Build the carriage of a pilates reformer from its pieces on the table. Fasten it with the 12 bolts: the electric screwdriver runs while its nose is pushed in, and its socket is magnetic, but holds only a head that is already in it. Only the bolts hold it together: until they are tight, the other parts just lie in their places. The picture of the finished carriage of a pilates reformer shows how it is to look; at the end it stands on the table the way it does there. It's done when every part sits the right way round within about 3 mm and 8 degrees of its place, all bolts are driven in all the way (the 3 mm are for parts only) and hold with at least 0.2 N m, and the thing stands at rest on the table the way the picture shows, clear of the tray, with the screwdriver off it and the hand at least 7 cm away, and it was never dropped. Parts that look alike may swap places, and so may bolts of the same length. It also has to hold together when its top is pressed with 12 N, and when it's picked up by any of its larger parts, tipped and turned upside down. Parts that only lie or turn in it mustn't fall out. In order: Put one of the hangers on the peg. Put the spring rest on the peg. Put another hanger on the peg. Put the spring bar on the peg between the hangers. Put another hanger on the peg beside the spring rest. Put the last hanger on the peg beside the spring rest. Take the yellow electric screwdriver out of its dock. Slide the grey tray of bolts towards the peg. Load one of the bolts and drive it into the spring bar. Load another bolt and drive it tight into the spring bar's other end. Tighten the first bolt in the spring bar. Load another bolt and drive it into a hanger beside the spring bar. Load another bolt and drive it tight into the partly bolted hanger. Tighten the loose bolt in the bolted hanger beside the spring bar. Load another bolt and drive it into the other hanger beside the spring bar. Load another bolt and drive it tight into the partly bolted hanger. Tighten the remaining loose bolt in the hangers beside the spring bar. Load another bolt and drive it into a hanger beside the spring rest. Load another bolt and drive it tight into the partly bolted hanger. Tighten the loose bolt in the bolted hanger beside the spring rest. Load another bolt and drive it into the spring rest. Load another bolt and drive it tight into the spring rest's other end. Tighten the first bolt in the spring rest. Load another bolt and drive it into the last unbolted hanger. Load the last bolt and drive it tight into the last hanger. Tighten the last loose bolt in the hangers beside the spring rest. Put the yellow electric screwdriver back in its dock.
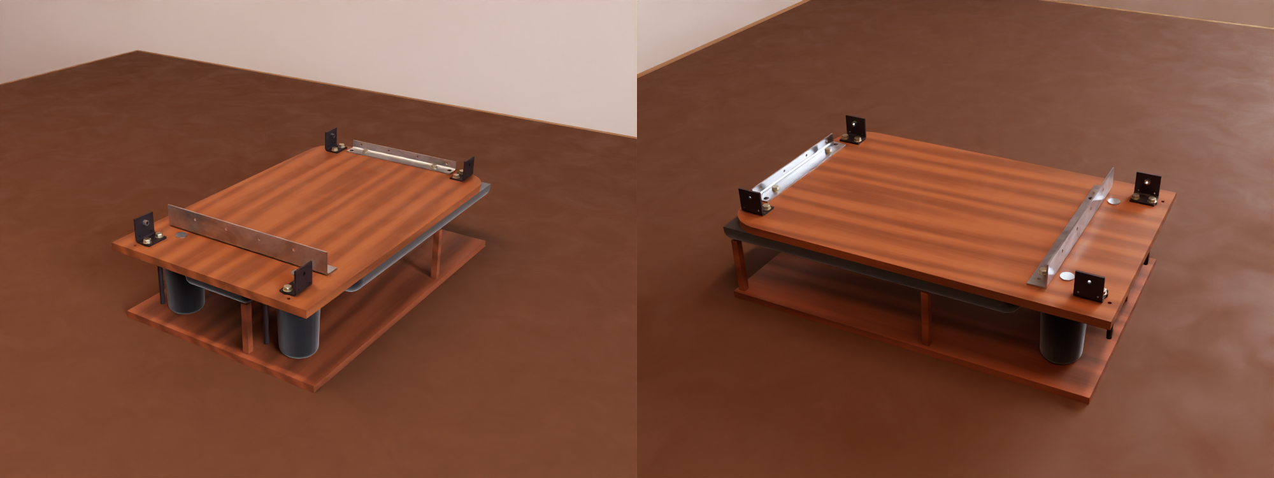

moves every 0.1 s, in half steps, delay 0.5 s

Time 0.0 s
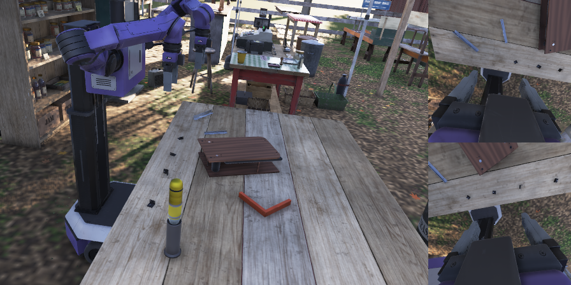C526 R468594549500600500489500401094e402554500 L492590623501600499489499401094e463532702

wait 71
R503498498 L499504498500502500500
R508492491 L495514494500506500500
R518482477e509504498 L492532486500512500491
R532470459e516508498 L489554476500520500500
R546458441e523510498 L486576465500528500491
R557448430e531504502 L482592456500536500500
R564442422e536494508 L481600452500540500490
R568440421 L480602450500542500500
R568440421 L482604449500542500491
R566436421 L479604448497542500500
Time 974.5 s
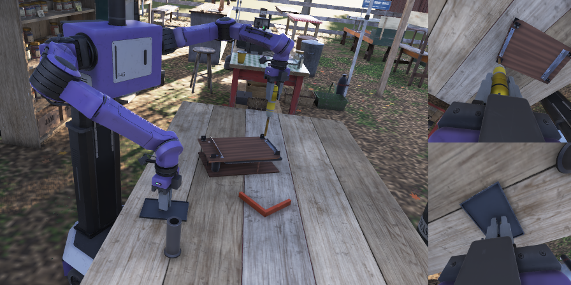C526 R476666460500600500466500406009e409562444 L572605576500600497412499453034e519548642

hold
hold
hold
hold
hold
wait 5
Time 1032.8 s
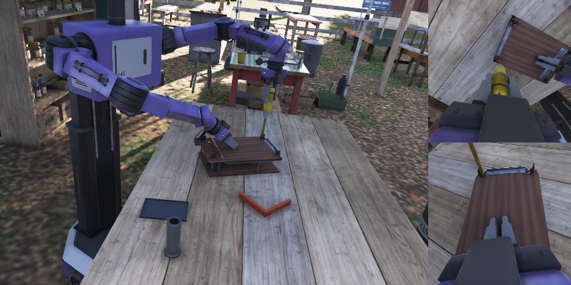C526 R537650550567566534545501411013e446580476 L568607575500600497412499453034e519548643

hold
hold
hold
hold
hold
hold
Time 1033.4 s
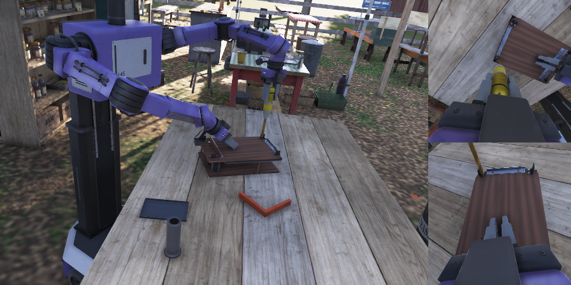C526 R537650550567566534545501411013e446580476 L568607575500600497412499453034e519548643

hold
hold
hold
hold
hold
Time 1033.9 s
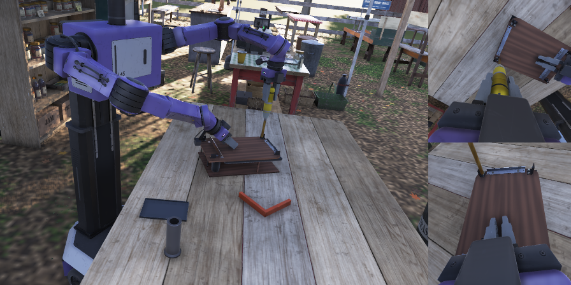C526 R537650550567566534545501411013e446580476 L568607575500600497412499453034e519548643

hold
hold
hold
hold
hold
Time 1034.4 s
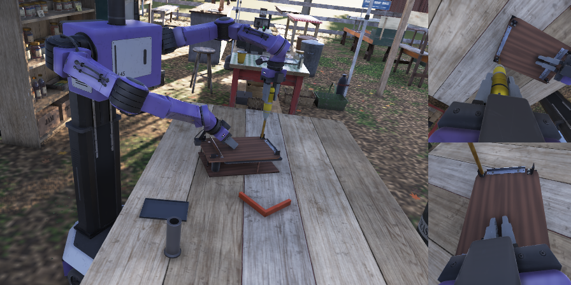C526 R537650550567566534545501411013e446580476 L568607575500600497412499453034e519548643

hold
hold
hold
hold
hold
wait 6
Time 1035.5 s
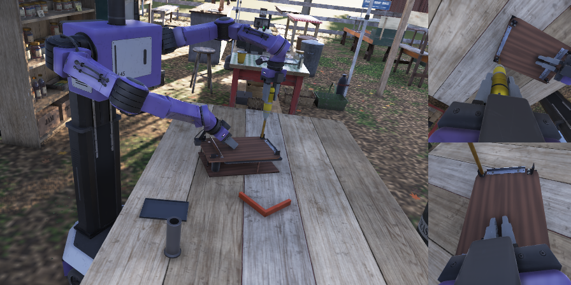C526 R537650550567566534545501411013e446580476 L568607575500600497412499453034e519548643

hold
hold
hold
hold
hold
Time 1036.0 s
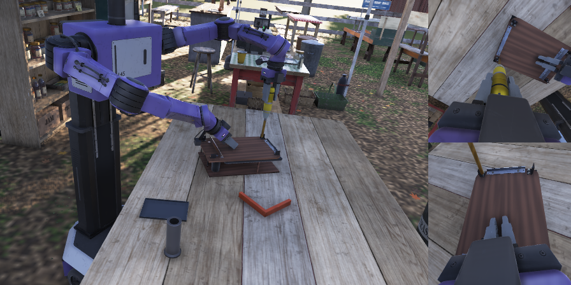C526 R537650550567566534545501411013e446580476 L568607575500600497412499453034e519548643

hold
hold
hold
hold
hold
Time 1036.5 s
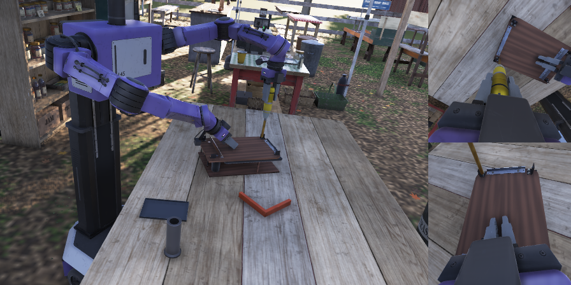C526 R537650550567566534545501411013e446580476 L568607575500600497412499453034e519548643

hold
hold
L500502503
L498500504
L499500508
L499502508
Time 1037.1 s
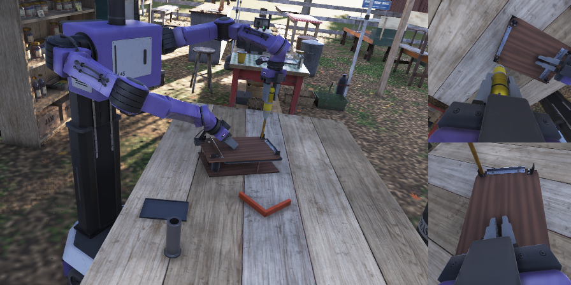C526 R537650550567566534545501411013e446580476 L568607575500600497412499453034e519548643

hold
L500500497
L501502494
L500504493
L501506494
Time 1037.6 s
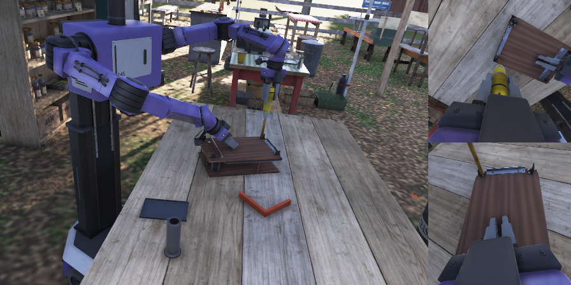C526 R537650550567566534545501411013e446580476 L568607576501600497412499453034e518548644

L500508497
hold
hold
hold
hold
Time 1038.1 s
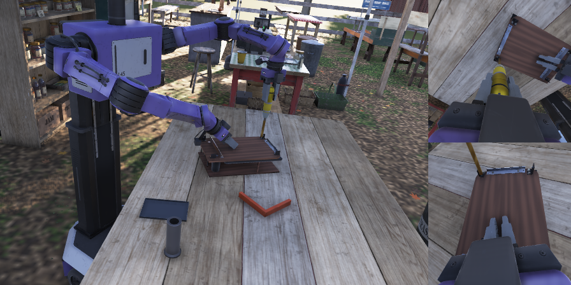C526 R537650550567566534545501411013e446580476 L568607576500600498412499453034e518548643

hold
hold
hold
hold
hold
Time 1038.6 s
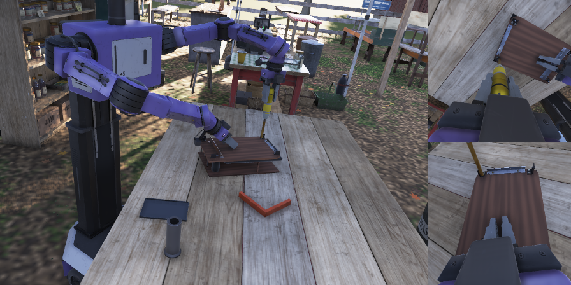C526 R537650550567566534545501411013e446580476 L568608576500600498412499453034e518548643

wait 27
L502502496
L504502495
L502502493
L504502495
L502502496
L500506497
